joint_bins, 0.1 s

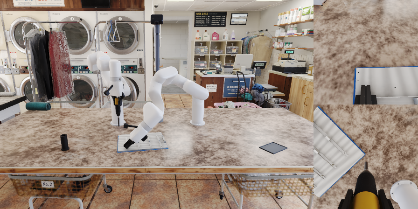R joints 40 -53 -21 152 -16 79 65, 295 -279 247, 0 2 -100, -57 -82 -1, 35. L joints -98 -60 126 95 113 57 -107, 529 -186 39, 10 -70 -70, -99 -14 -1, 0. Camera 1715 -6 627, -96 0 -27, 0 100 0

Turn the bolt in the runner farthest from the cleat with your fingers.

128 128 128 128 128 128 128 0 121 125 128 121 122 140 121 0
